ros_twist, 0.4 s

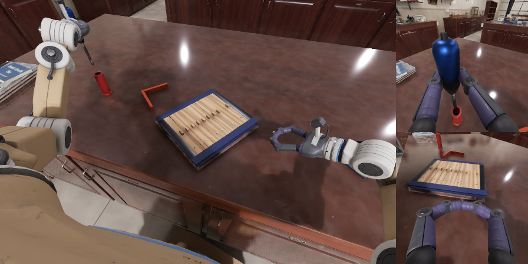R 520 -5 100, 24 88 -41, 96 -27 0, 0, tips 0 -6 130, 0 4 130. L 523 753 289, 69 69 -23, 71 -70 6, 10, tips 0 -11 149, 0 -37 157. Base. Head 28 50. Camera 96 39 538, 56 30 -77, 47 -88 0

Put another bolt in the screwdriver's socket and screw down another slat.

right_twist: {linear: {x: 0.000, y: 0.000, z: 0.000}, angular: {x: 0.00, y: 0.00, z: 0.00}}
right_gripper: {position: 0.000}
right_thumb: {thumb_x: 0.000, thumb_y: 0.000, thumb_z: 0.000}
right_index: {index_x: 0.000, index_y: 0.000, index_z: 0.000}
left_twist: {linear: {x: -0.006, y: -0.003, z: -0.030}, angular: {x: 0.00, y: 0.00, z: 0.00}}
left_gripper: {position: 0.000}
left_thumb: {thumb_x: 0.000, thumb_y: 0.000, thumb_z: 0.000}
left_index: {index_x: 0.000, index_y: 0.000, index_z: 0.002}
cmd_vel: {linear: {x: 0.000, y: 0.000}, angular: {z: 0.000}}
head: {pan: 0.00, tilt: 0.00}
